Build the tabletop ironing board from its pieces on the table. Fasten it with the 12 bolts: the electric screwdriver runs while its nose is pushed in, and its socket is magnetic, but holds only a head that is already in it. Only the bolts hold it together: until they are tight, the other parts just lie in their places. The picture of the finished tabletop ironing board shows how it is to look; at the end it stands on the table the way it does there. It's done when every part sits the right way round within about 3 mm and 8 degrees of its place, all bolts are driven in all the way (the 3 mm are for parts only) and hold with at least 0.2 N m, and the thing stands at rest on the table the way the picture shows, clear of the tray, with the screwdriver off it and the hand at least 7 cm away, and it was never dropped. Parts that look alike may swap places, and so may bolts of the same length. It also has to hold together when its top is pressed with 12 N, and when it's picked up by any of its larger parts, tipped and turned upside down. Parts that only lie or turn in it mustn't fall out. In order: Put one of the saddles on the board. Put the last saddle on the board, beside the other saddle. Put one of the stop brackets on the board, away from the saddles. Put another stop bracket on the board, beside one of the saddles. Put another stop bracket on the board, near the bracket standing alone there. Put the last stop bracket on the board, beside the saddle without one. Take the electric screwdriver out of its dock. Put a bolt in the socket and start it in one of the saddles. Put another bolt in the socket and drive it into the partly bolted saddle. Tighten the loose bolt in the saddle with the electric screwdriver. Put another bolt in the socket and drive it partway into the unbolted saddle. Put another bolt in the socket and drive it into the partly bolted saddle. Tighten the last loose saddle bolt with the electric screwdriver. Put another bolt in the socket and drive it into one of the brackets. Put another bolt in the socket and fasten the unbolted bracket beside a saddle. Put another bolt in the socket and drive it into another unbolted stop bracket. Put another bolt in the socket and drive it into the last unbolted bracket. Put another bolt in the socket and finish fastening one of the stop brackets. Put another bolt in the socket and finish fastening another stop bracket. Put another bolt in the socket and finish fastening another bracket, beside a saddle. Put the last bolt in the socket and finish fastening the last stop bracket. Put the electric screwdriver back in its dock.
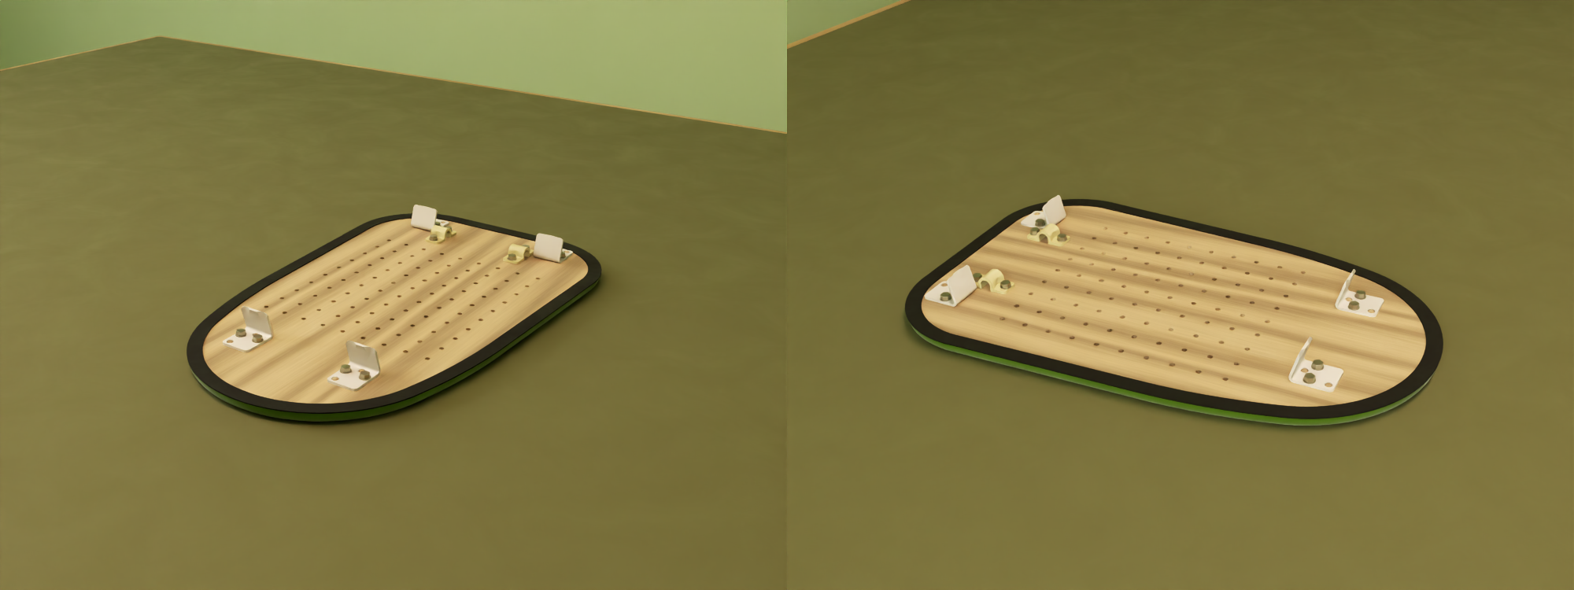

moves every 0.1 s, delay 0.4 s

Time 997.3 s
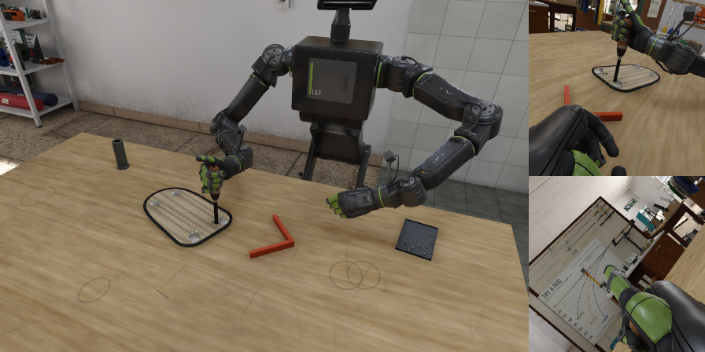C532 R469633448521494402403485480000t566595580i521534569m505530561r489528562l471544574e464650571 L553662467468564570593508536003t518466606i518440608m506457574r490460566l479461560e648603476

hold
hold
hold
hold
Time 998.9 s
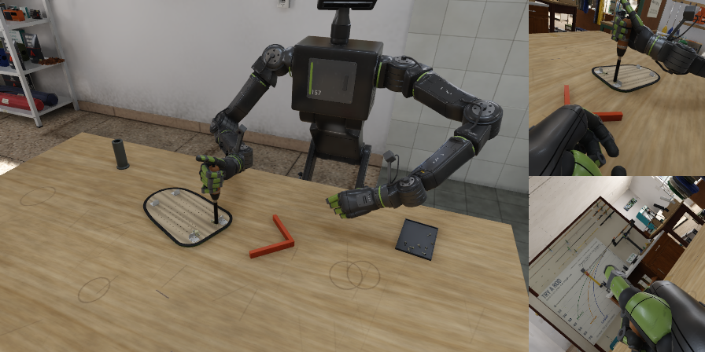C532 R469633448521494402403485480000t566595580i521534569m505530561r489528562l471544574e464650571 L553662467468564570593508536003t518466606i518440608m506457574r490460566l479461560e648603476

hold
hold
hold
hold
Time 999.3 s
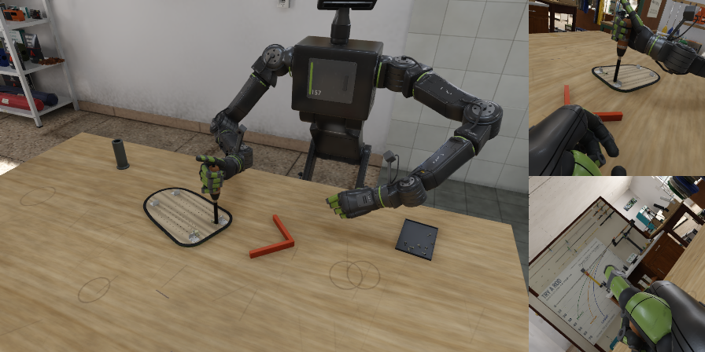C532 R469633448521494402403485480000t566595580i521534569m505530561r489528562l471544574e464650571 L553662467468564570593508536003t518466606i518440608m506457574r490460566l479461560e648603476

hold
hold
hold
hold
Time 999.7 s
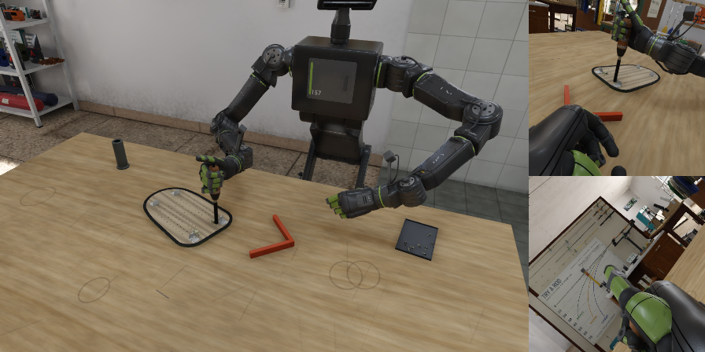C532 R469633448521494402403485480000t566595580i521534569m505530561r489528562l471544574e464650571 L553662467468564570593508536003t518466606i518440608m506457574r490460566l479461560e648603476

hold
hold
hold
hold
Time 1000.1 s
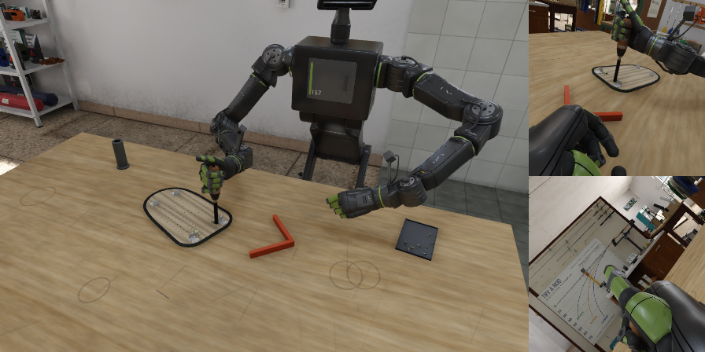C532 R469633448521494402403485480000t566595580i521534569m505530561r489528562l471544574e464650571 L553662467468564570593508536003t518466606i518440608m506457574r490460566l479461560e648603476

hold
hold
hold
hold
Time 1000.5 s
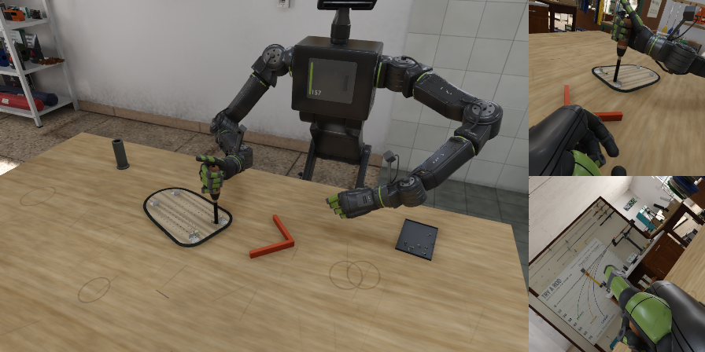C532 R469633448521494402403485480000t566595580i521534569m505530561r489528562l471544574e464650571 L553662467468564570593508536003t518466606i518440608m506457574r490460566l479461560e648603476

hold
hold
hold
hold
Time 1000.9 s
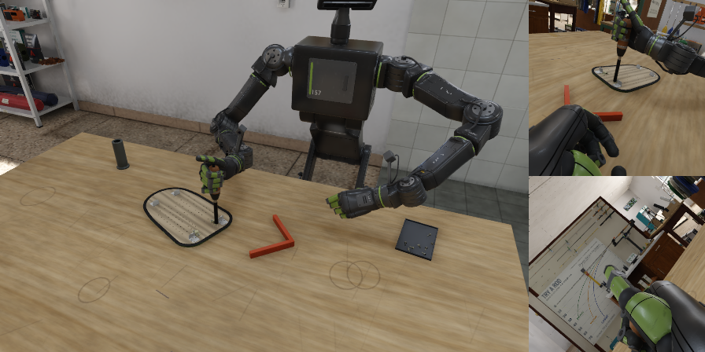C532 R469633448521494402403485480000t566595580i521534569m505530561r489528562l471544574e464650571 L553662467468564570593508536003t518466606i518440608m506457574r490460566l479461560e648603476

hold
hold
hold
hold
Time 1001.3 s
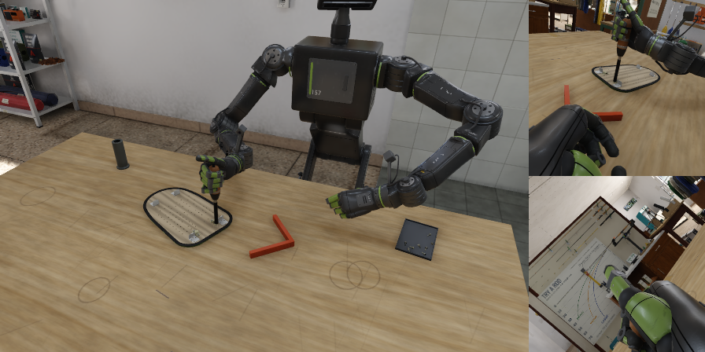C532 R469633448521494402403485480000t566595580i521534569m505530561r489528562l471544574e464650571 L553662467468564570593508536003t518466606i518440608m506457574r490460566l479461560e648603476

hold
hold
hold
hold
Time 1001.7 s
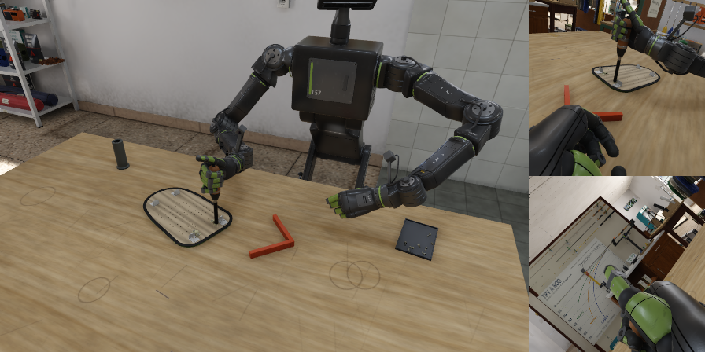C532 R469633448521494402403485480000t566595580i521534569m505530561r489528562l471544574e464650571 L553662467468564570593508536003t518466606i518440608m506457574r490460566l479461560e648603476

hold
hold
hold
hold
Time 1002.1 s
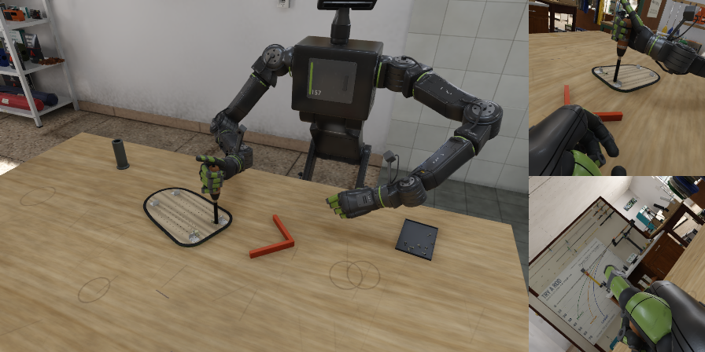C532 R469633448521494402403485480000t566595580i521534569m505530561r489528562l471544574e464650571 L553662467468564570593508536003t518466606i518440608m506457574r490460566l479461560e648603476

hold
hold
hold
hold
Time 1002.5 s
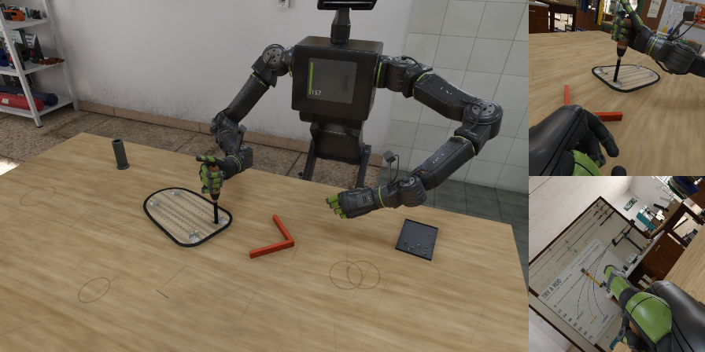C532 R469633448521494402403485480000t566595580i521534569m505530561r489528562l471544574e464650571 L553662467468564570593508536003t518466606i518440608m506457574r490460566l479461560e648603476

hold
hold
hold
hold
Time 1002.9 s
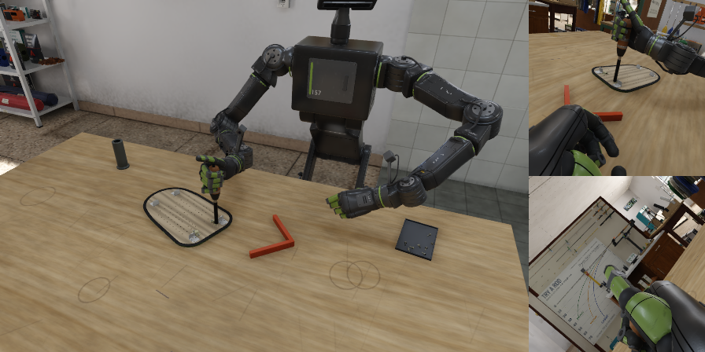C532 R469633448521494402403485480000t566595580i521534569m505530561r489528562l471544574e464650571 L553662467468564570593508536003t518466606i518440608m506457574r490460566l479461560e648603476

hold
hold
hold
hold
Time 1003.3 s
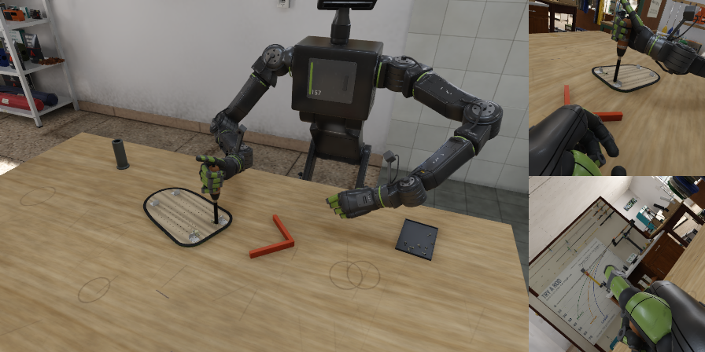C532 R469633448521494402403485480000t566595580i521534569m505530561r489528562l471544574e464650571 L553662467468564570593508536003t518466606i518440608m506457574r490460566l479461560e648603476

hold
hold
hold
hold
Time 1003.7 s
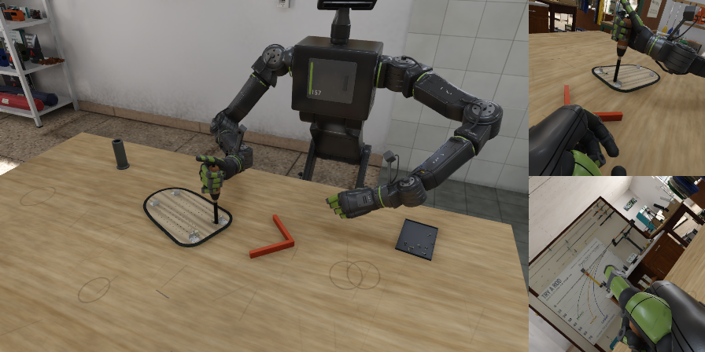C532 R469633448521494402403485480000t566595580i521534569m505530561r489528562l471544574e464650571 L553662467468564570593508536003t518466606i518440608m506457574r490460566l479461560e648603476

hold
hold
hold
hold
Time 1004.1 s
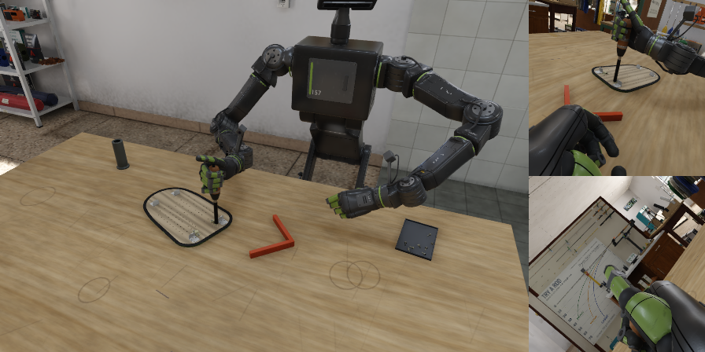C532 R469633448521494402403485480000t566595580i521534569m505530561r489528562l471544574e464650571 L553662467468564570593508536003t518466606i518440608m506457574r490460566l479461560e648603476

hold
R500500502 L504500499498499499500
R500503503 L513501496496498497500
R500505503499500499500 L523502490493497495500
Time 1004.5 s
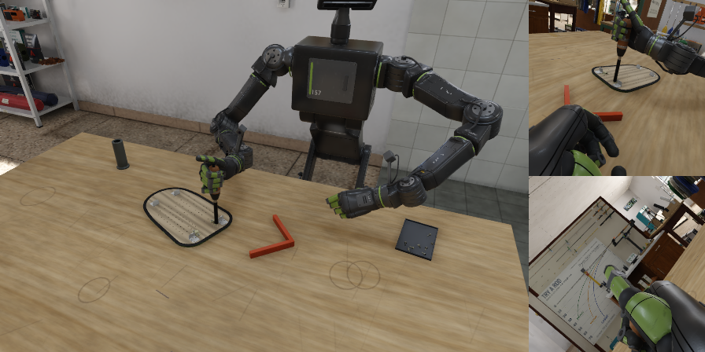C532 R469633448521494402403485480000t566595580i521534569m505530561r489528562l471544574e464650571 L553662467468564570593508536003t518466606i518440608m506457574r490460566l479461560e648603476

R500507503 L532503484490496493500
R499509503499500499500 L539504480488495491500
R499510502498500498500 L542503478487494491500
R498511501 L543503478487494491500
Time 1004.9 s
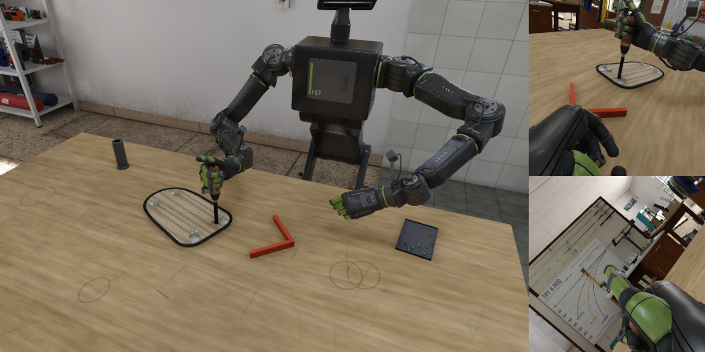C532 R469633448521493402403485480000t566595580i521534569m505530561r489528562l471544574e464650572 L558663464468569565592506538003t518466606i518440608m506457574r490460566l479461560e652601478

R498511501 L543504479488494490500
L542505480488494490500
L540505480487494490500
R499510502 L541505480487494490500
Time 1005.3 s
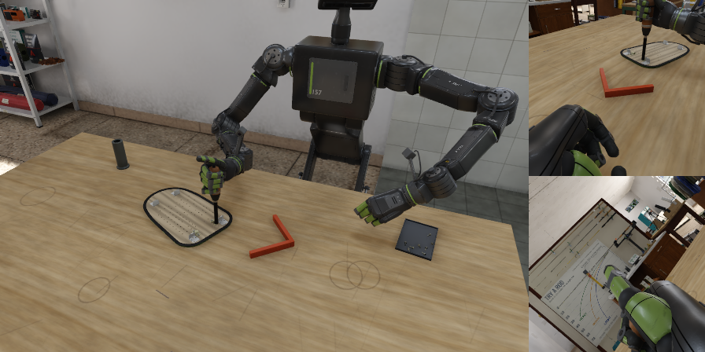C532 R469634449521492403403485480000t566595580i521534569m506530561r489528562l471544574e465651572 L576665454473583548589503545003t518466606i518440608m506457574r490460566l479461560e662595484

L542505479487494490500
L540509480488495491500
L534515482490495492500
L523518486492496494500
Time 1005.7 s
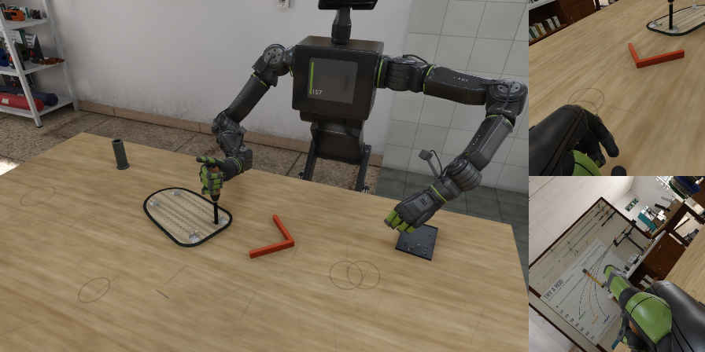C532 R469634449521492403403485480000t566595580i521534569m506530561r489528562l471544574e465651572 L595668444481594529585500553003t518466606i518440608m506457574r490460566l479461560e671592491

L511519493
L503515498
hold
R499509501
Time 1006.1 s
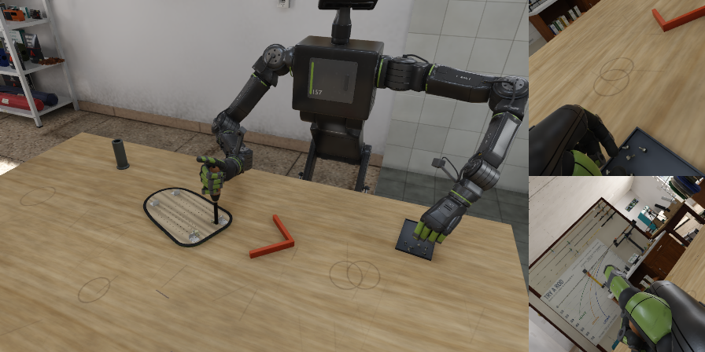C532 R469634449521492403403485480000t566595580i521534569m506530561r489528562l471544574e465651572 L610674435490599513580500559003t518466606i518440608m506457574r490460566l479461560e674593495

L498499500
hold
Ri500501496
hold
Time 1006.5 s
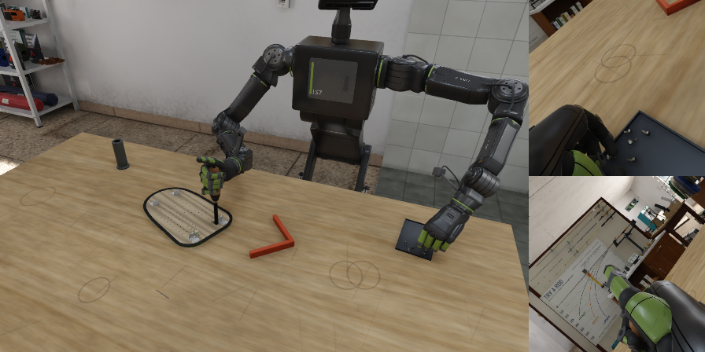C532 R469634449521492403403485480000t566595580i521534569m506530561r489528562l471544574e465651572 L611678434491599512580500559003t518466606i518440608m506457574r490460566l479461560e674594494

hold
R499506501499501498500
R499503500500501499500
R499500499500501499500
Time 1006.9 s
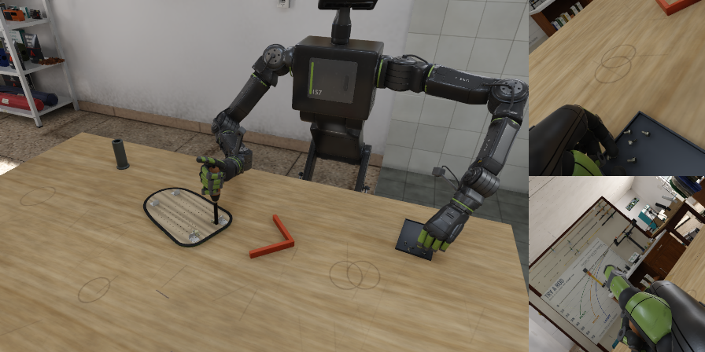C532 R469634449522492403403485480000t567595579i521533569m506530561r489528562l471544574e465651572 L611678434491599512580500559003t518466606i518440608m506457574r490460566l479461560e674594494

R500497500500501499500
R500498501500500499500
R500499502
R499504503498500499500
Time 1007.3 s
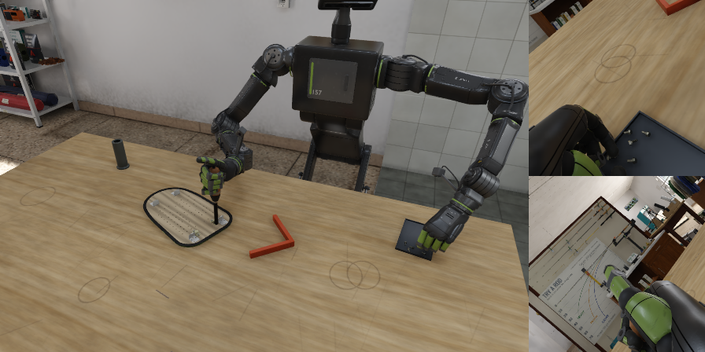C532 R469634448521494402403485480000t566595579i521533569m506530561r489528562l471544574e464650572 L610678434491599512580500559003t518466606i518440608m506457574r490460566l479461560e674594494

R499513505495500498500
R499515505
R500512503
R499511500i500501496
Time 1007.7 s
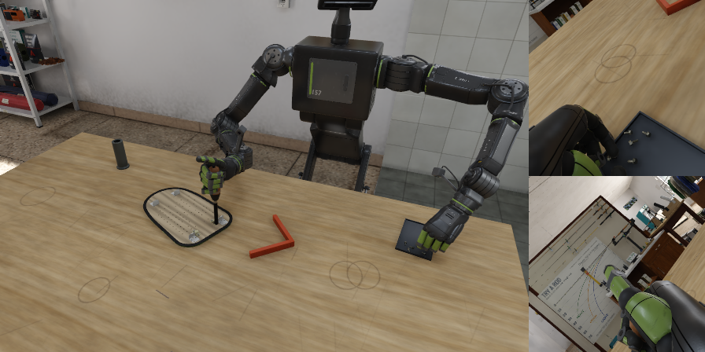C532 R469634448521493403403485480000t566595580i521533569m506530561r489528562l471544574e465650572 L610678434491599512580500559003t518466606i518440608m506457574r490460566l479461560e674594494

R498509499499501498500r500502495
R499507499500501498500
R499504499500501498500
R499501499500500498500
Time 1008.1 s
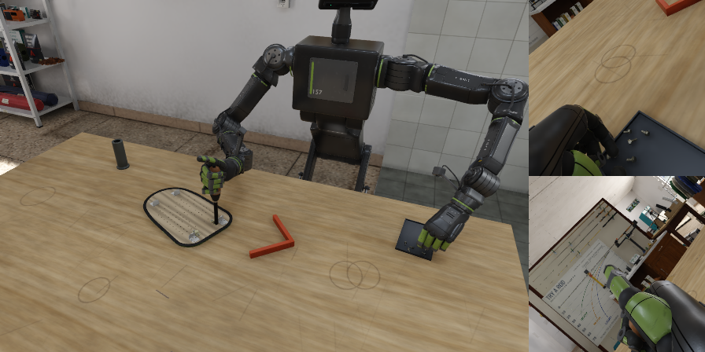C532 R469634449522491403403484480000t567595579i521533569m506530561r489528562l471544574e465651573 L611678435491599512580500560003t518466606i518440608m506457574r490460566l479461560e674594494

R500497500500500499500
R500496501
hold
hold
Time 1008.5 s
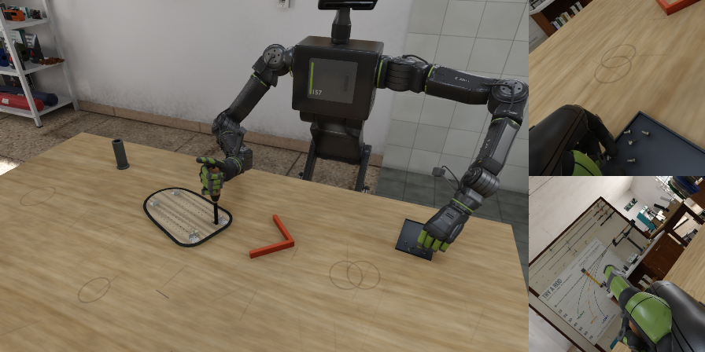C532 R468634448521494402403486480000t567595579i521533569m506530561r489528561l471544574e465651572 L610678434491599512580500559003t518466606i518440608m506457574r490460566l479461560e674594494

hold
hold
hold
hold
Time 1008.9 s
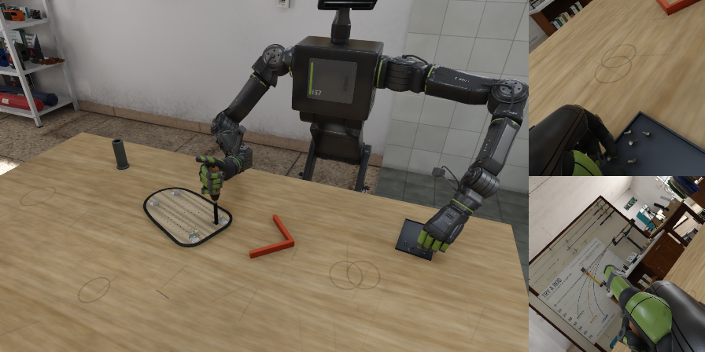C532 R468633448521494402403485480000t566595580i521533569m506529561r489527561l471544574e465650572 L610678434491599512580500559003t518466606i518440608m506457574r490460566l479461560e674594494

hold
hold
hold
hold
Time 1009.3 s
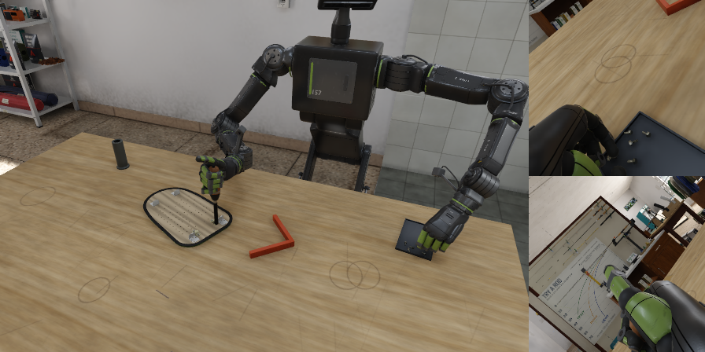C532 R468633448521493402403485480000t566595580i521533569m506529561r489527561l471544574e465650572 L610678434491599512580500559003t518466606i518440608m506457574r490460566l479461560e674594494

hold
hold
hold
hold
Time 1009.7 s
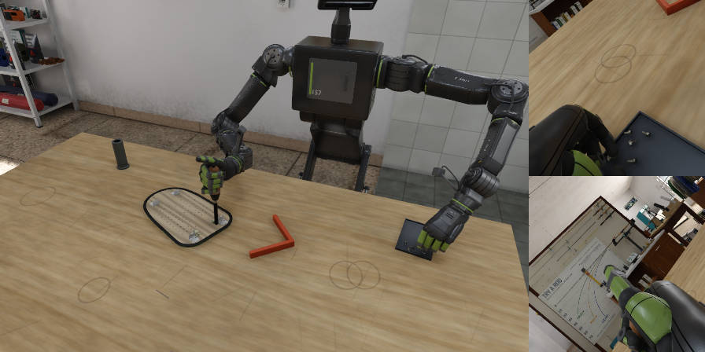C532 R469633448521493402403485480000t566595580i521533569m506529561r489527561l471544574e465650572 L610678434491599512580500559003t518466606i518440608m506457574r490460566l479461560e674594494

hold
hold
hold
hold
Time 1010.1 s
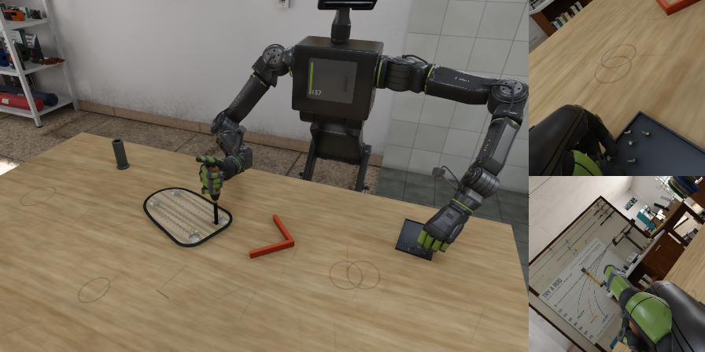C532 R469633448521493402403485480000t566595580i521533569m506529561r489527561l471544574e465650572 L610678434491599512580500559003t518466606i518440608m506457574r490460566l479461560e674594494

hold
hold
hold
hold
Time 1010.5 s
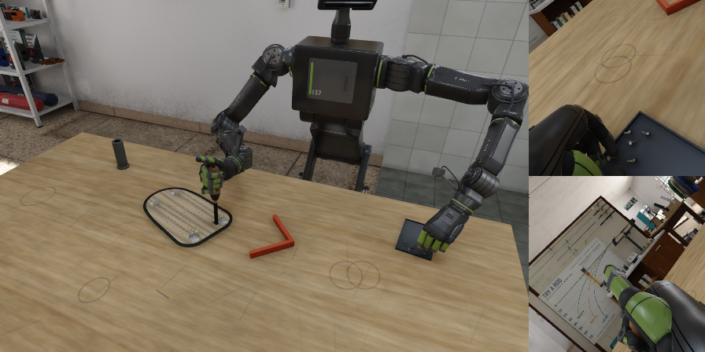C532 R469633448521493402403485480000t566595580i521533569m506529561r489527561l471544574e465650572 L610678434491599512580500559003t518466606i518440608m506457574r490460566l479461560e674594494

hold
hold
hold
hold
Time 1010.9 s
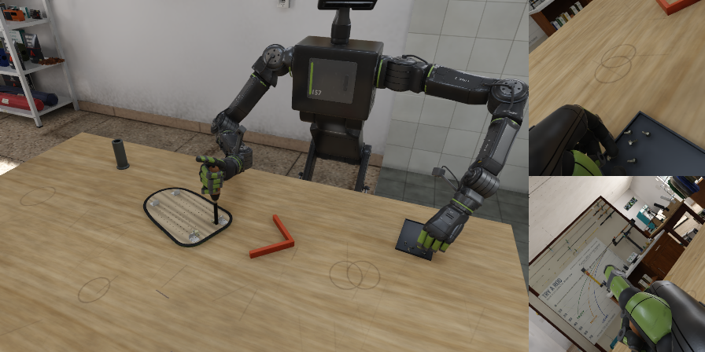C532 R469633448521493402403485480000t566595580i521533569m506529561r489527561l471544574e465650572 L610678434491599512580500559003t518466606i518440608m506457574r490460566l479461560e674594494

hold
hold
hold
hold
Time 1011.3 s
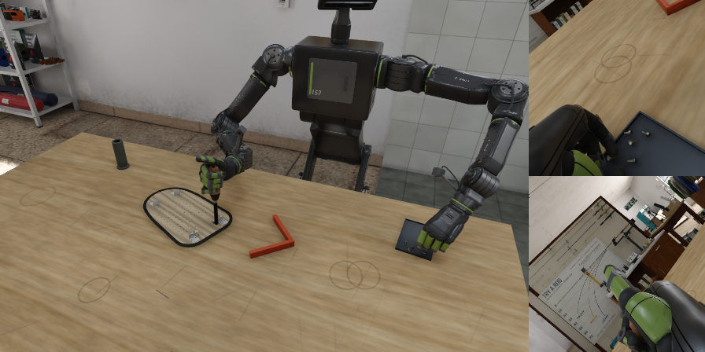C532 R469633448521493402403485480000t566595580i521533569m506529561r489527561l471544574e465650572 L610678434491599512580500559003t518466606i518440608m506457574r490460566l479461560e674594494

hold
hold
hold
hold
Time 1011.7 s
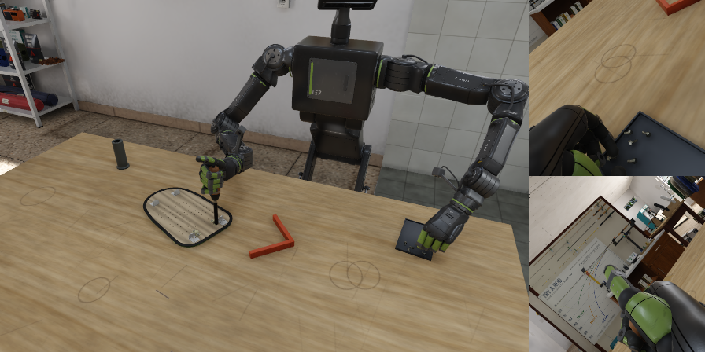C532 R469633448521493402403485480000t566595580i521533569m506529561r489527561l471544574e465650572 L610678434491599512580500559003t518466606i518440608m506457574r490460566l479461560e674594494

hold
hold
hold
hold
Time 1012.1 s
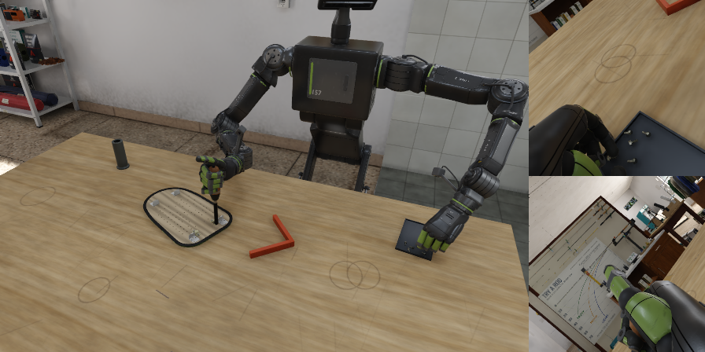C532 R469633448521494402403485480000t566595580i521533569m506529561r489527561l471544574e465650572 L610678434491599512580500559003t518466606i518440608m506457574r490460566l479461560e674594494

hold
hold
hold
hold
